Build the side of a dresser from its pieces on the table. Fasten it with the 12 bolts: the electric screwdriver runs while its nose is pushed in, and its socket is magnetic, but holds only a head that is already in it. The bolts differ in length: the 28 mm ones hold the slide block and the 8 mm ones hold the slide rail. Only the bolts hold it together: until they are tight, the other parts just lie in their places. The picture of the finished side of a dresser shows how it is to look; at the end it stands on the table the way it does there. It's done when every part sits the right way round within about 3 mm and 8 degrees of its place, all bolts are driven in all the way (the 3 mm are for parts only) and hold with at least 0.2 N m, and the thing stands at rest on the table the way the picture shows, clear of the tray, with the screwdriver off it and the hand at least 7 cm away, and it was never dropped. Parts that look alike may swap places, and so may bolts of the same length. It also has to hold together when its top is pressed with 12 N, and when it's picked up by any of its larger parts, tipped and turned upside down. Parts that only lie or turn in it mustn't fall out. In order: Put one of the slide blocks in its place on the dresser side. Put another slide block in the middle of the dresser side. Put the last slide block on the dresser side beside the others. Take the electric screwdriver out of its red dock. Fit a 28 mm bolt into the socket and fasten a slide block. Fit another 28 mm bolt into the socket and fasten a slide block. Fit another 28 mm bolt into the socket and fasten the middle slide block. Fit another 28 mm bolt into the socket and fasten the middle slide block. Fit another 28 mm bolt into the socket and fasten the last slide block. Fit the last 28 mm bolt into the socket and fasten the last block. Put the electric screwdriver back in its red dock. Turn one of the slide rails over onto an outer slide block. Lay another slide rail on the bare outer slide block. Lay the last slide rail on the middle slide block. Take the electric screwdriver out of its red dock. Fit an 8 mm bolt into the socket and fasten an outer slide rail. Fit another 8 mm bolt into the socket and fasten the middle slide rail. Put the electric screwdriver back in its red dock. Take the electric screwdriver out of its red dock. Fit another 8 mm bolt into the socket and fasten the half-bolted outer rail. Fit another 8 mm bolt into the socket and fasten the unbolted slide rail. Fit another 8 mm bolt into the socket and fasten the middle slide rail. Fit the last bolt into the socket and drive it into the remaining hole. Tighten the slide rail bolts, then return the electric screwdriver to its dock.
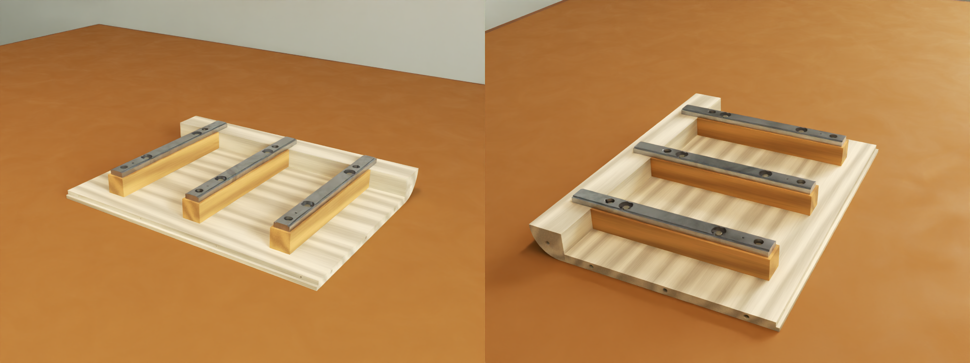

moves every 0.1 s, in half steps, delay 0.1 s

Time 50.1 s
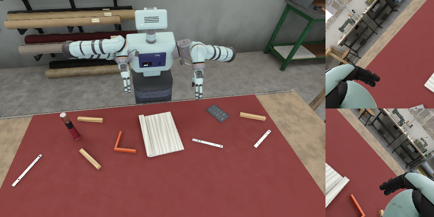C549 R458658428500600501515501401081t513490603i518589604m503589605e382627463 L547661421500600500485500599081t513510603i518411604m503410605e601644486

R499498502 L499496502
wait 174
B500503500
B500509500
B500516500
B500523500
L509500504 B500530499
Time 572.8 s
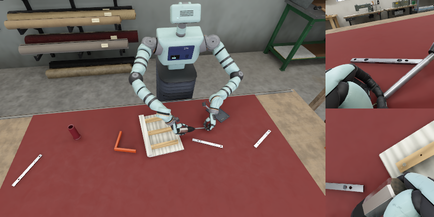C549 R541729407589537528478586455025t513520604i517559605m503555605e462678466 L576746421447582479463500593000t514467589i516455590m506462553e640703510

Lt500503500i499497500
L497496501i499497500
hold
Rt502520494 Li500498500
hold
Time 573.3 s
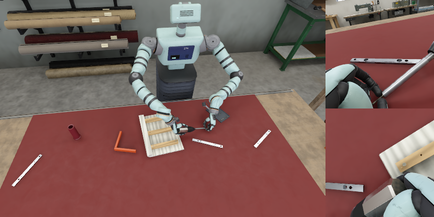C549 R541729408589537528478586455025t513520604i517559605m503555605e462678466 L576746421447582479463500593001t514470589i515451590m506462553e639703510

Li500499501
R499494502 Li500500501
R494492499
R487490499
R480488495 Lm500501502
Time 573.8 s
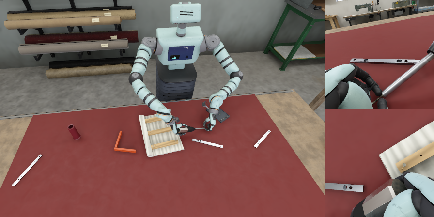C549 R540729407589537528478586455025t513520604i517559605m503555605e462677466 L576746421447582479464500593001t514470589i515450591m506462553e639703510

R478484495 Lt500501501m500501506
R478484495 Lm500502506
R480486495 Lt500501501i500499500m500501506
R486488498 Lt500501501m500500504
R489490500
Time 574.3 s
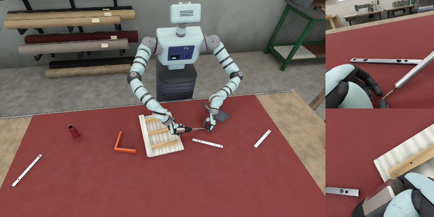C549 R535726405589537528478586455025t512520604i517559605m503555605e460676466 L576746421447582479464500593001t514471590i515450591m506464559e639703510

Lm500499502
hold
R500494504
hold
hold
R499494502
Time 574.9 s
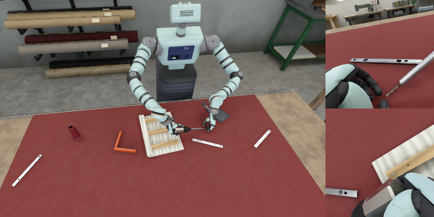C549 R534726405589537528478586455025t512520604i517559605m503555605e459676467 L576746421447582479464500593003t514472591i515449591m506463562e639703510

hold
hold
hold
hold
hold
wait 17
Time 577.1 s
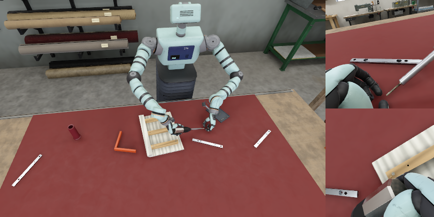C549 R534725405589537528478586455025t512520604i517559605m503555605e459676466 L576746421447582479464500593003t514472591i515449591m506463562e639703510

hold
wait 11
R497494503 L498494504
R491488500 L498488504i500501501
R486478498 L498476504
R477462492497496501500 L500458504e509476489
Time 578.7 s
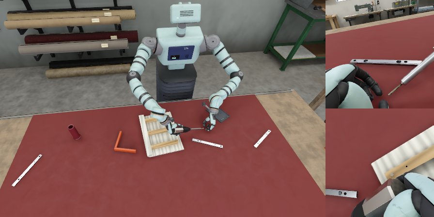C549 R533724404589537528478586455025t512520604i517559605m503555605e459676467 L576745421447582479463500593003t514472591i515449592m506463562e640702510

R470448489494492504500e502470495 L503446508501498498500
R466434487492484507500 L517446521502494495500
R467424485489478510500 L532450536502488490500
R473426488485474513500 L545468555506482487500
R479432488483472514500t504519495 L555482567507476484500
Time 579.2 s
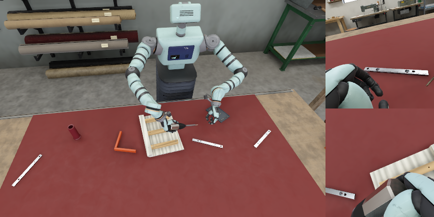C549 R524710400581545536479581445025t512520604i517559605m503555605e459667466 L581732427453585477457501590003t514472591i515450592m506463562e645696510

R480446491483472514500 L561492574511472481500
R479458493483472512500 L562494576513472482500
R478466495483472512500 L565496575513472482500e531478529
R476468494481472513500 L563498574514472480500
R477468496479472512500t502520494i500481494 L560500571515472482500
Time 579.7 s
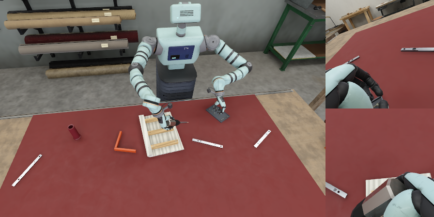C549 R518699397563562547486569429025t513519604i517559605m503555605e465660464 L599731446474593476436502577003t514472591i515450592m506463562e655691520

R478468501480472511500 L555500567514474484500
R478472505479474512500 L543502555512480488500
R477474507479474512500 L530504540510486492500
R476474509480474511500t504519494 L516506523507492494500
R476474509480474511500 L505506509
